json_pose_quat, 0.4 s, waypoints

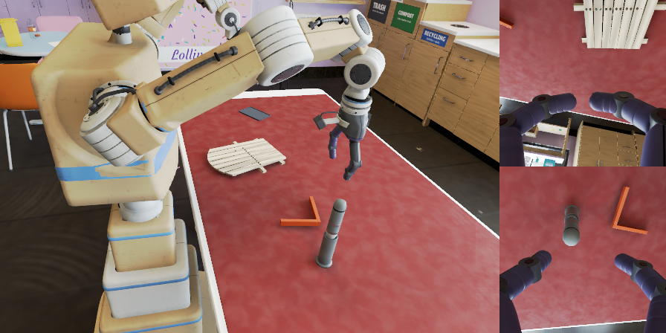R 497 -219 338, 5 8 -100, 0 100 8, 64, tips 0 -40 146, 0 41 146. L 400 287 351, 42 1 -91, -30 94 -13, 11, tips 0 14 130, 0 -14 131. Base. Camera 122 -812 758, 21 80 -56, 98 -21 6
{"right": {"position": [0.497, -0.219, 0.338], "rotation": [0.024, 0.000, 0.999, 0.038], "gripper": 0.064, "thumb": [0.000, -0.040, 0.146], "index": [0.000, 0.041, 0.146]}, "left": {"position": [0.400, 0.287, 0.351], "rotation": [0.215, -0.163, 0.962, -0.033], "gripper": 0.011, "thumb": [0.000, 0.014, 0.130], "index": [0.000, -0.014, 0.131]}, "base": [0.000, 0.000, 0.000]}

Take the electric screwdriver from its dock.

{"right": {"position": [0.497, -0.218, 0.339], "rotation": [0.024, -0.001, 0.999, 0.036]}, "left": {"position": [0.400, 0.288, 0.351], "rotation": [0.215, -0.164, 0.962, -0.034]}, "base": [0.007, -0.054, 0.058]}
